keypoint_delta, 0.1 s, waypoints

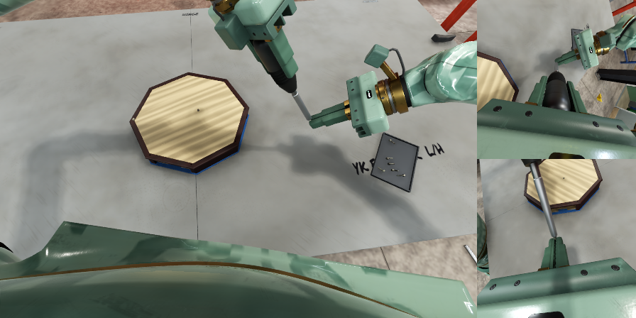R 171 359 263, -72 68 10, 14 0 99, 2. L 67 229 277, 57 81 -8, 56 -46 -69, 36. Base. Camera 487, 0 90 43, 100 0 0

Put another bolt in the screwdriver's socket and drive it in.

R498499500501501505500501496 L501499499485512516509491486 B499501500
